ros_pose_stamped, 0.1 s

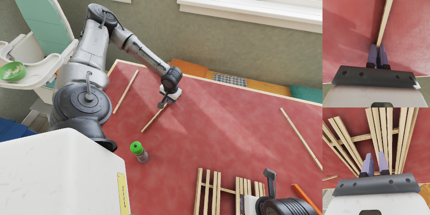R 435 -71 89, 1 1 -100, 88 -47 0, 16. L 313 427 16, 0 0 -100, -61 79 0, 6. Base. Head 76 62. Camera 176 63 646, 12 46 -88, 97 -24 0
right_pose: {position: {x: 0.4355, y: -0.0710, z: 0.0892}, orientation: {x: -0.856, y: -0.516, z: -0.005, w: 0.001}}
right_gripper: {position: 0.0156}
left_pose: {position: {x: 0.3133, y: 0.4274, z: 0.0160}, orientation: {x: -0.321, y: 0.947, z: -0.001, w: 0.000}}
left_gripper: {position: 0.0057}
base: {forward: 0.0000, left: 0.0000, turn_left: 0.000}
head: {pan: 1.324, tilt: 1.076}

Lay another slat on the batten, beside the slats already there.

left_pose: {position: {x: 0.3133, y: 0.4274, z: 0.0200}, orientation: {x: -0.321, y: 0.947, z: -0.001, w: 0.000}}
left_gripper: {position: 0.0000}
base: {forward: -0.0001, left: -0.0001, turn_left: 0.000}
head: {pan: 1.322, tilt: 1.076}
